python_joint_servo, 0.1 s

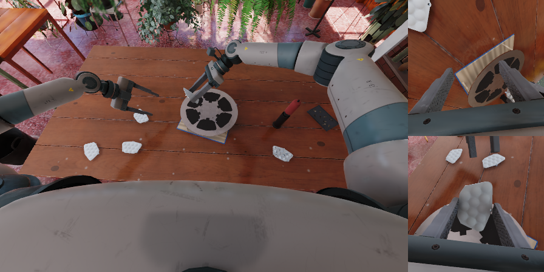R joints 79 19 -103 75 -44 52 -64, 599 83 157, -30 69 -65, 95 20 -23, 66. L joints 48 68 -68 109 -83 44 -93, 555 278 129, 24 -61 -75, 80 -32 51, 88. Torso joints 766. Base. Camera 117 5 709, 43 2 -90, 5 -100 0
right.servo_j([1.386, 0.337, -1.794, 1.313, -0.766, 0.909, -1.117])
right.gripper.move(0.066)
left.servo_j([0.844, 1.181, -1.192, 1.905, -1.457, 0.775, -1.621])
left.gripper.move(0.088)
torso.move(0.766)
base.move(0.000, 0.000, 0.000)

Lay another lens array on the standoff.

right.servo_j([1.506, 0.248, -1.918, 1.341, -0.980, 0.892, -1.135])
right.gripper.move(0.056)
left.servo_j([0.995, 1.118, -1.276, 1.863, -1.702, 1.118, -1.560])
